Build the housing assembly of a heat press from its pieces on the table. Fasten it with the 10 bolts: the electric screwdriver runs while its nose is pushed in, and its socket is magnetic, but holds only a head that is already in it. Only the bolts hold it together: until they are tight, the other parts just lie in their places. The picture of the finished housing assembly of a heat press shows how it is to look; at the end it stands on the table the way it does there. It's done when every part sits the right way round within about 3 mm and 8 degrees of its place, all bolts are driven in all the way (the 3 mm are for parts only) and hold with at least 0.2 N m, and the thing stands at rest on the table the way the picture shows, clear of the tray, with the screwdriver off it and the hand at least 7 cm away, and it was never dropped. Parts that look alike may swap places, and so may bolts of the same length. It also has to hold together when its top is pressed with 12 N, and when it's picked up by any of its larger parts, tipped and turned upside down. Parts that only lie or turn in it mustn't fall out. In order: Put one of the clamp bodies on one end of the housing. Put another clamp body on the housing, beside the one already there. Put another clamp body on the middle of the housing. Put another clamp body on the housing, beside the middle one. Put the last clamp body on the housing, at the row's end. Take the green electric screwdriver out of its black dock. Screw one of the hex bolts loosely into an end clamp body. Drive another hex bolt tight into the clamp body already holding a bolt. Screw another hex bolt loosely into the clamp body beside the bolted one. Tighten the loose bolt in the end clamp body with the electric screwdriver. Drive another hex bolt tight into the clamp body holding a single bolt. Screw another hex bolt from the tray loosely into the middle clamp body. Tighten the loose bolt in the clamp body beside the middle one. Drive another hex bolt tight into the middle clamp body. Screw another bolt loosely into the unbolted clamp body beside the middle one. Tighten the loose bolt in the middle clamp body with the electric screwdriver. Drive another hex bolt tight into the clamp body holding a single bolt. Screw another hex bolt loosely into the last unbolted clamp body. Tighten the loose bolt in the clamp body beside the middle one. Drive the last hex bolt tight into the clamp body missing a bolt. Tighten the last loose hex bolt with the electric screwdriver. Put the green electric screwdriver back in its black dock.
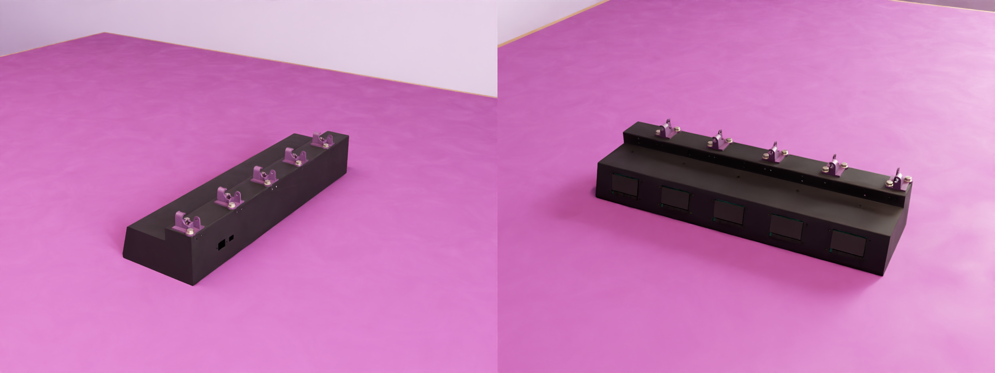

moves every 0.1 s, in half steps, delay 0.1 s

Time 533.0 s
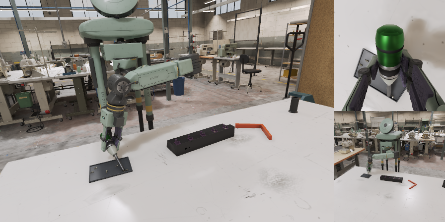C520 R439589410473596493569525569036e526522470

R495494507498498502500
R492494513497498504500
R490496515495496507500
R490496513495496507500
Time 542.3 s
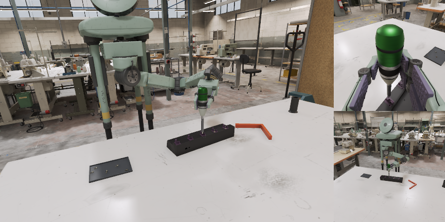C520 R533556424464532412407499538036e515564555

R500506500
R500504502
R500504502
R500502500
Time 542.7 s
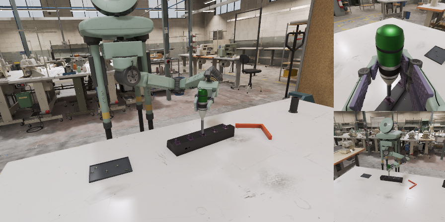C520 R533557424464532412407499538036e515565555

R500502500
R500502500
R500502500
hold
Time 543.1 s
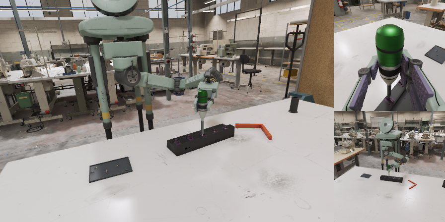C520 R533558424464532412407499538036e515565555

R500502500
R500502502
R502502502
hold
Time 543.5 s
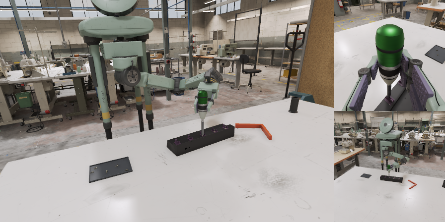C520 R533559424464532412407499538036e514566555

R500500500
hold
R500500500
hold
R500502500
R498502500
R500498500
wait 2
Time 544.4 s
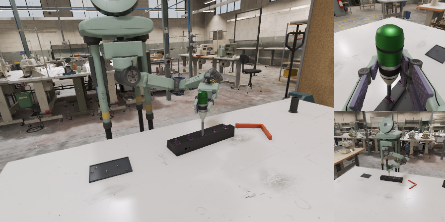C520 R533559424464532412407500538036e514566555

hold
hold
hold
hold
hold
R500500500
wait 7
Re499510496
hold
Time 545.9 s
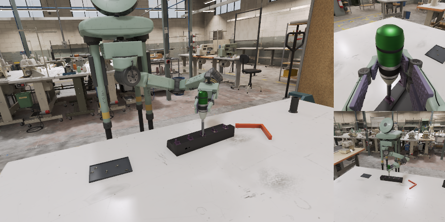C520 R533559424464532412407499538036e514566555

R502500498
hold
R500500498
R498498500500498500500
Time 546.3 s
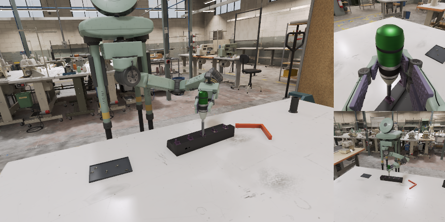C520 R533559424464532412407499538036e515567554

hold
hold
R500498502
R502500504
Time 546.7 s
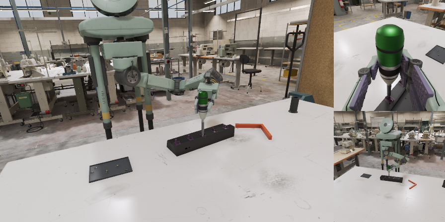C520 R533559424465532412407499537036e514567554

R502500502
R502500500
R502500498
R500500498
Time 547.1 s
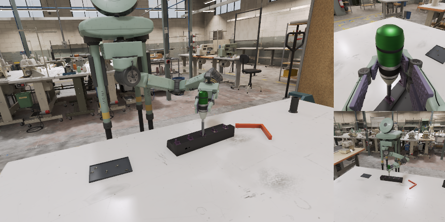C520 R533559424465532412407499537036e514567554

hold
R498500500
hold
hold
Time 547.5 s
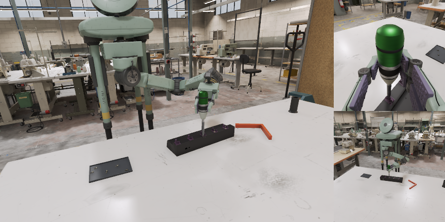C520 R533559424465532412407499537036e514567554

hold
hold
Re496534482
hold
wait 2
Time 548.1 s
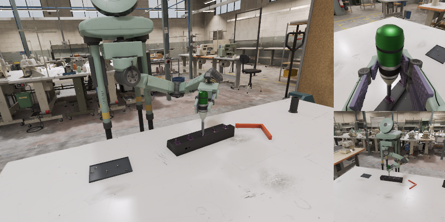C520 R533559424465532412407499537036e514571552

R500502500
R500504500
hold
R500506500
R500508500
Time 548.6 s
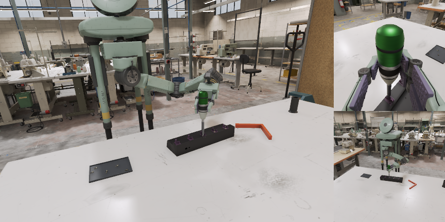C520 R533559424465532412407499537036e513572552

hold
R500506500
hold
hold
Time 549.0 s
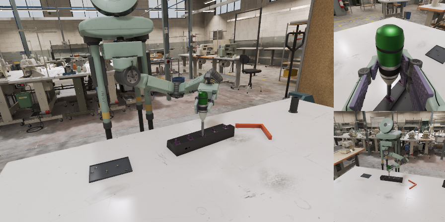C520 R533560424464532412407499537036e513572552

hold
R502500498
hold
R500502500
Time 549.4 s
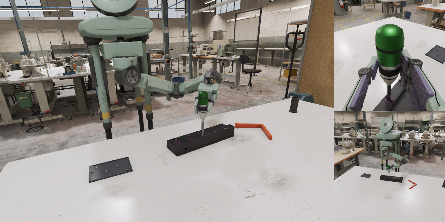C520 R533559424464532412407499537036e513572552

hold
R500504500500500500500
hold
R502500498
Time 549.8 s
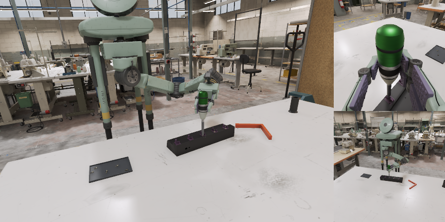C520 R533559424465532412407499537036e513572552

R502496498
R500496498
R500496500
hold
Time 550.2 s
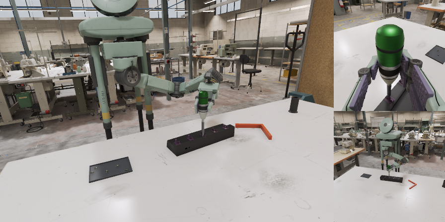C520 R533559424464532412407499537036e514571552

hold
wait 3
R500500502
R500502502
hold
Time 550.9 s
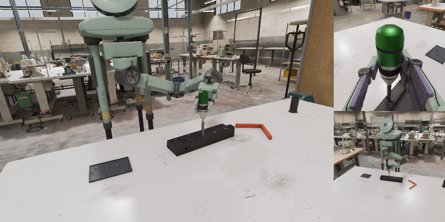C520 R533559424465532412407499537036e514571552

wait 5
R500500498
R498500496
hold
hold
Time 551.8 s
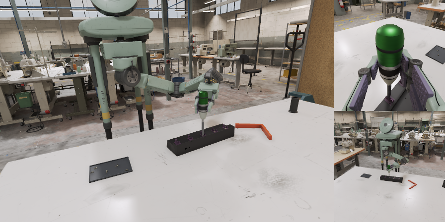C520 R533559424465532412407499537036e514571552

R500498502
R501498504
hold
R502500502
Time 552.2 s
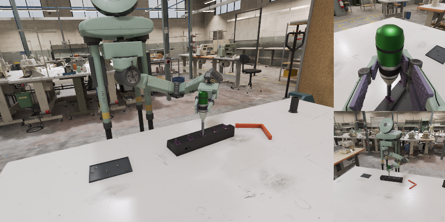C520 R533559424465532412407499537036e513572552

hold
R502500500
R502500498
R500500498
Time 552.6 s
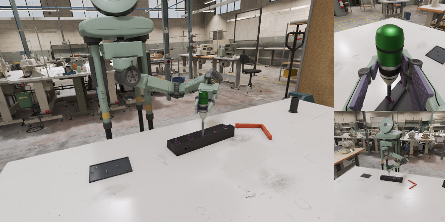C520 R533559424464531412407499537036e513572552

hold
R498500500
hold
R498500502
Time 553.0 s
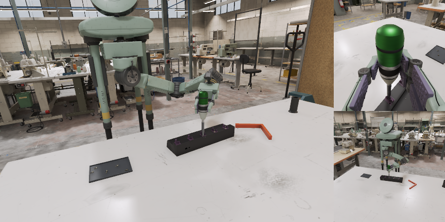C520 R533559424465532412407499537036e514572552

hold
R501500504
hold
R502500502
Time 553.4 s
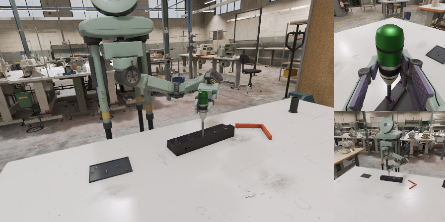C520 R533559424465531412407499537036e513572552

R502500500
R504500499
R502498498
hold
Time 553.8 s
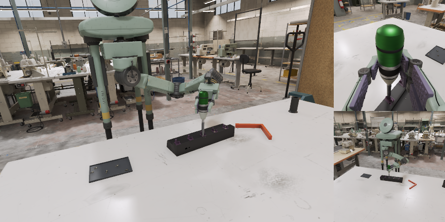C520 R533559424464531412407498537036e513572552

R498500500
R498500502
hold
hold
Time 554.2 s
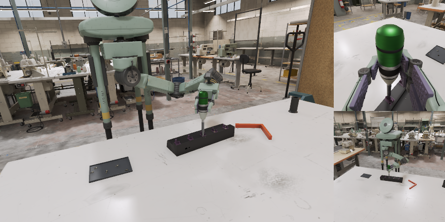C520 R533559424465532412407499537036e514572552

hold
hold
Re492546471
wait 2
R500502502
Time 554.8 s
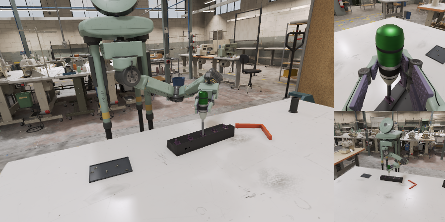C520 R533559424465532412407499537036e512578548

hold
R500504500
R500506500
R500508500
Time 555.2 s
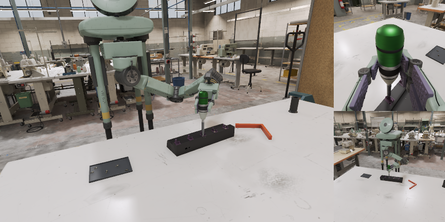C520 R533559424465531412407499537036e512578548

R502508500
hold
R500506500
hold
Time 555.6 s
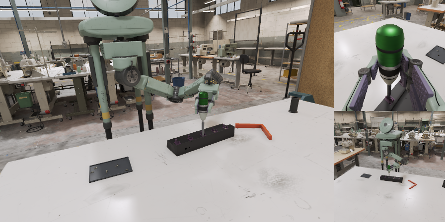C520 R533560424464531412407499537036e512579548

R500506500
hold
hold
R500506500
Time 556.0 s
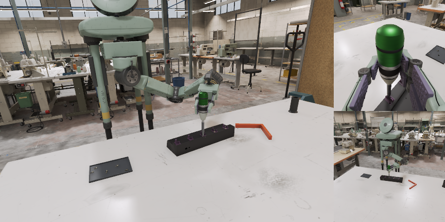C520 R533560424465531412407499537036e512579548

hold
hold
hold
hold
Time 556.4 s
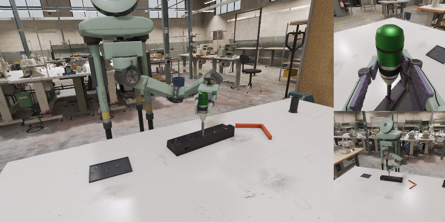C520 R533560424465531412407499537036e512579549

hold
hold
R500500500
R500496500
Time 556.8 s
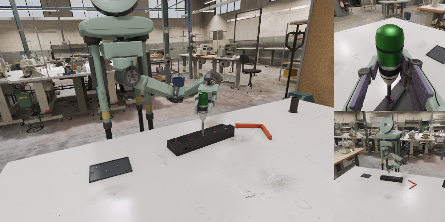C520 R533560424465531412407499537036e512579548

R500496500
hold
hold
hold
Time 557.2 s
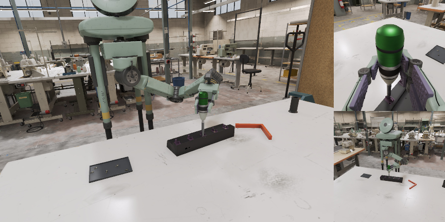C520 R533560424464532412407499537036e512578548

hold
hold
hold
hold
hold
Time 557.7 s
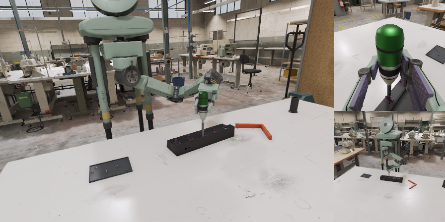C520 R533560424464532412407499537036e512578548

hold
hold
hold
hold
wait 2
